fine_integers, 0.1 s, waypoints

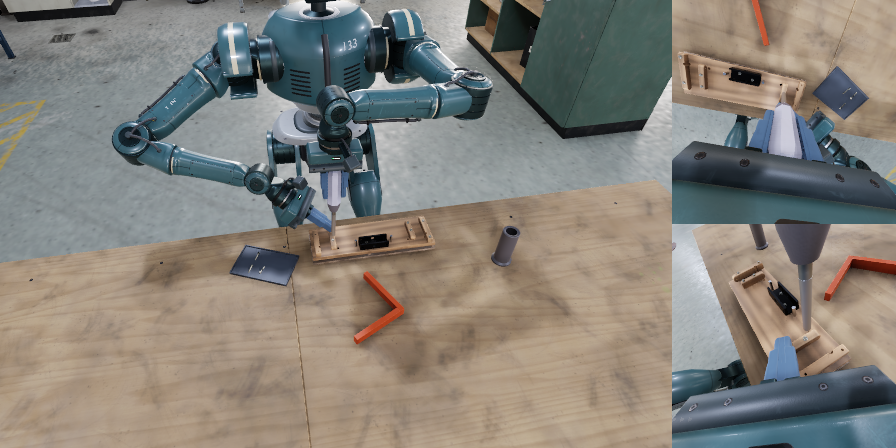R 377 -38 57, 32 75 -58, 92 -39 1, 0. L 417 -29 201, 1 -3 -100, 0 -100 3, 29. Base. Camera 1138 -128 819, -70 10 -70, 16 99 -2
37713,-3761,5698,-20150,-13440,-10380,0,41657,-2907,20139,31077,-46,87,2920,0,0,0

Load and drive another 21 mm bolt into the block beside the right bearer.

37700,-4223,6855,-20324,-14327,-9967,0,42794,-726,20783,29828,-40,121,33,0,-28,1
